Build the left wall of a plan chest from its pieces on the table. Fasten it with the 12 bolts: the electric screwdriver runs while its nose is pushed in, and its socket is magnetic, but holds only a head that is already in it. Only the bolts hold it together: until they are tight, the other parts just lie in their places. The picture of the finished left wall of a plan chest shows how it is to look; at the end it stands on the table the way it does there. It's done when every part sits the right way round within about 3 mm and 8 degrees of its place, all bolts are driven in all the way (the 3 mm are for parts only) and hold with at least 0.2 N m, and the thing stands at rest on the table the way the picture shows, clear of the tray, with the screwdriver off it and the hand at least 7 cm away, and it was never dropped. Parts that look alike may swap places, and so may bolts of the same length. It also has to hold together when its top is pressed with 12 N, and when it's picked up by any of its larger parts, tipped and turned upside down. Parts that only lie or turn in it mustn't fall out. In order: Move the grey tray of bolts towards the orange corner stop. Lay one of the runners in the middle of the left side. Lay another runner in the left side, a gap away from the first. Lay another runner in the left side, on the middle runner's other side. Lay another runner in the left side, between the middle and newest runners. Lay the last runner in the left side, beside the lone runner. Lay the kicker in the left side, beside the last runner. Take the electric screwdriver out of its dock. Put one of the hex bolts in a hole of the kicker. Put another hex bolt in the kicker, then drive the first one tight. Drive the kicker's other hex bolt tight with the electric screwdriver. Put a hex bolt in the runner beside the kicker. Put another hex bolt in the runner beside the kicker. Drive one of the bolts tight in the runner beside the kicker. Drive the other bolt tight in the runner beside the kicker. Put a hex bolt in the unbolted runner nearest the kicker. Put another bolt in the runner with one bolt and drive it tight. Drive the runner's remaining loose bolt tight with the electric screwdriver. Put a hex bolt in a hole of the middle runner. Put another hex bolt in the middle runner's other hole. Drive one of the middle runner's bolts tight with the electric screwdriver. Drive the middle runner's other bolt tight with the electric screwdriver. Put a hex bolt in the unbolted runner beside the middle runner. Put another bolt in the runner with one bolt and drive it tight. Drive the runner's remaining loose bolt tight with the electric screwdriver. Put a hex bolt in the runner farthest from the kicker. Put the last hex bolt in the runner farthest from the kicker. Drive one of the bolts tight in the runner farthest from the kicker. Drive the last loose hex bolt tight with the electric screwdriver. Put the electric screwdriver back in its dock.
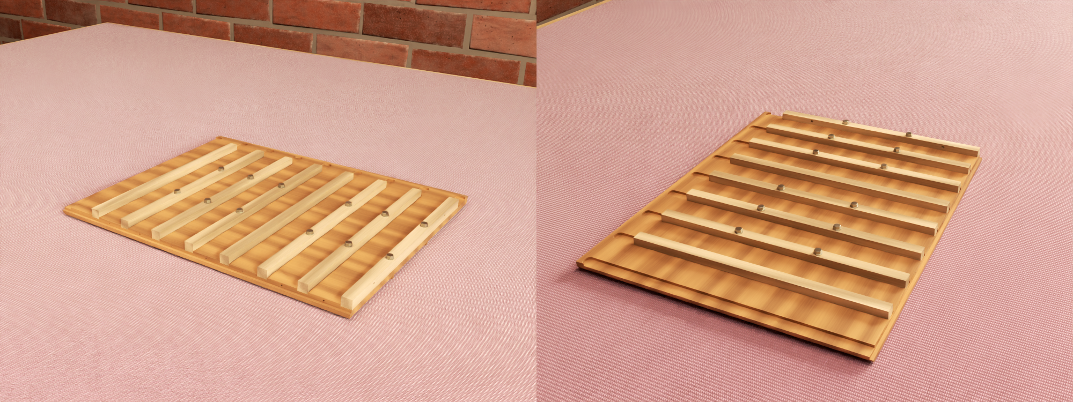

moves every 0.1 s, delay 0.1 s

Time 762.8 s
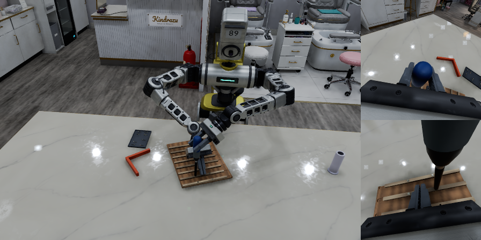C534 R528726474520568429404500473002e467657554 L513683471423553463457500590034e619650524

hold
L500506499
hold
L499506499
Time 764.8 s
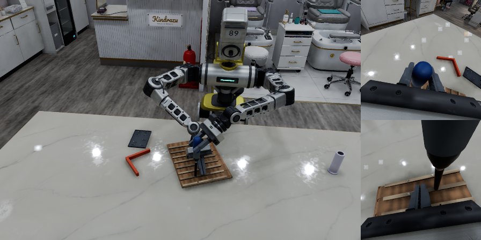C534 R528726474520568429404500473002e467657554 L513684471423553463457500590034e619651524

hold
hold
hold
hold
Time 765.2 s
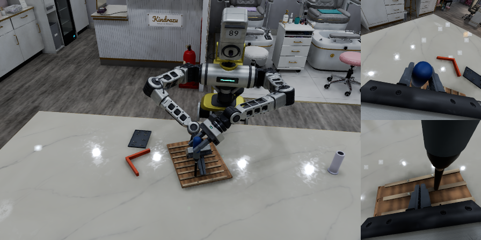C534 R528726474520568429404500473002e467657554 L513684471423553463457500590034e619651524

L500506499
hold
hold
hold
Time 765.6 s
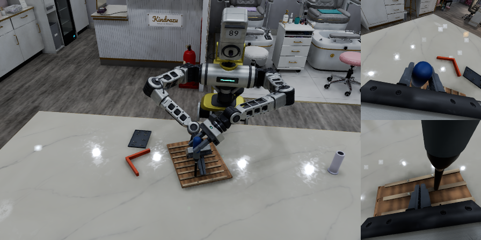C534 R528726474520568429404500473002e467657554 L513684471423553463457500590034e619651524

hold
L500506499
hold
hold
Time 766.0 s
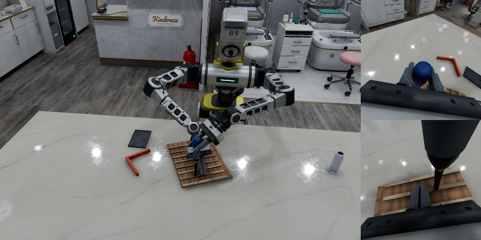C534 R528726474520568429404500473002e467657554 L513684471423553463457500590034e619651524

hold
hold
hold
hold
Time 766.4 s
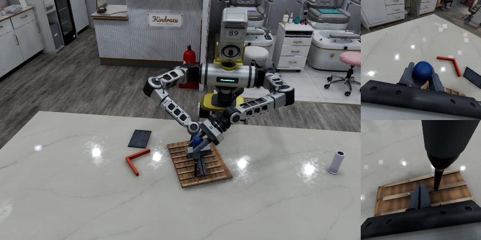C534 R528726474520568429404500473002e467657554 L513684471423552463457500590034e619651524

hold
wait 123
L501505499
L501502499
L500500499
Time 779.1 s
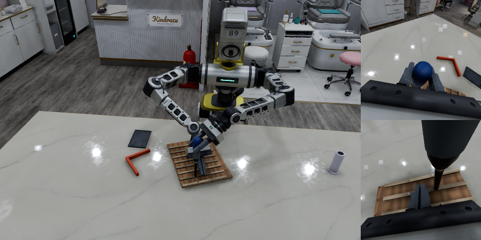C534 R528726474520568429404500473002e467657554 L513684471423552463457500590034e619651524

L500498499
L500494499
L500489500
L500485500
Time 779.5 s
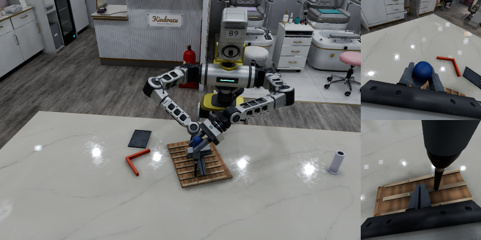C534 R528726474520568429404500473002e467656554 L513683471423553464457500590034e619650525

L501487501
L502489499
R499502501 L505486496
R499498501501501500500 L509483494500501500500
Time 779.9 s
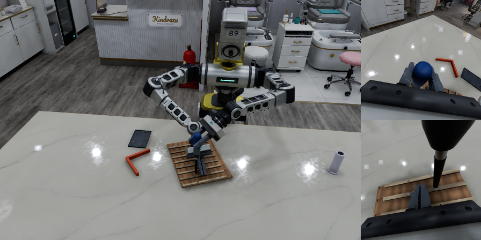C534 R528726474520568429404500473002e467656554 L514677471423553463457500590034e620648525

R498490502501502499500 L514480492500502500500
R497481502502505497500 L520482493500503500500
R494476504503509495500 L525488496500503501500
R490475506504513492500 L527494499500503501500
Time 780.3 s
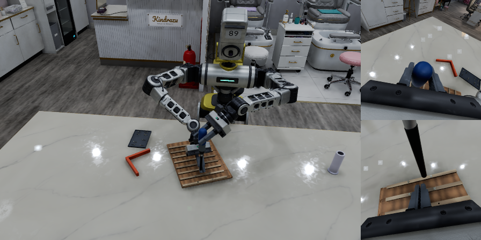C534 R527721475518569430402504478002e466652556 L521670468422553466460500592034e626648525

R484474508506518489500 L524497504500503500500
R480475509507523487512 L518499507
R479477511507525486500e490488512 L512500507500501500500
R478479511506527485500 L507500505500501500500
